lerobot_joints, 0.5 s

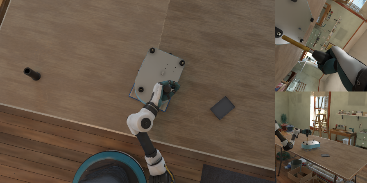R joints 9 31 109 -37 -70 -21, 458 -535 258, -2 -98 -21, 100 -2 0, 0, tips 16 43 122, 21 49 125, 4 45 122, -13 47 121, -27 57 109. Torso joints 319. Base. Camera 307 -311 1259, 18 -6 -98, -30 -95 0
{"j1.pos": 9.2, "j2.pos": 31.4, "j3.pos": 108.9, "j4.pos": -36.6, "j5.pos": -69.8, "j6.pos": -20.6, "grip.pos": 0, "thumb_x.pos": 15.5, "thumb_y.pos": 42.7, "thumb_z.pos": 122.1, "index_x.pos": 21.1, "index_y.pos": 49.1, "index_z.pos": 124.9, "middle_x.pos": 3.8, "middle_y.pos": 44.5, "middle_z.pos": 122.2, "ring_x.pos": -12.6, "ring_y.pos": 46.8, "ring_z.pos": 121.4, "little_x.pos": -27.4, "little_y.pos": 56.9, "little_z.pos": 108.6, "t1.pos": 319.2, "forward.pos": 0.0, "left.pos": 0.0, "turn_left.pos": 0.0}

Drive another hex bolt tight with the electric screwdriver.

{"j1.pos": 9.8, "j2.pos": 32.3, "j3.pos": 107.1, "j4.pos": -35.7, "j5.pos": -68.8, "j6.pos": -19.7, "grip.pos": 0, "thumb_x.pos": 24.6, "thumb_y.pos": 60.9, "thumb_z.pos": 114.9, "index_x.pos": 18.5, "index_y.pos": 25.0, "index_z.pos": 111.6, "middle_x.pos": 4.3, "middle_y.pos": 42.1, "middle_z.pos": 120.7, "ring_x.pos": -12.6, "ring_y.pos": 47.4, "ring_z.pos": 121.1, "little_x.pos": -27.1, "little_y.pos": 56.9, "little_z.pos": 108.6, "t1.pos": 319.3, "forward.pos": 0.0, "left.pos": 0.0, "turn_left.pos": 0.0}
